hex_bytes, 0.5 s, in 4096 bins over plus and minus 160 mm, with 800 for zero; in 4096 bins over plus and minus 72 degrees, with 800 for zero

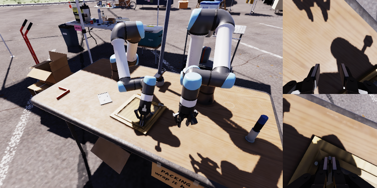R -15 722 662, -20 88 -42, -98 -16 15, 6. L 214 622 554, 0 100 0, -98 0 -19, 40. Camera 773, -2 60 80, 100 3 0

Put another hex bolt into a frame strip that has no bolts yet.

7EB7FD827800800800F54800800800800800800881
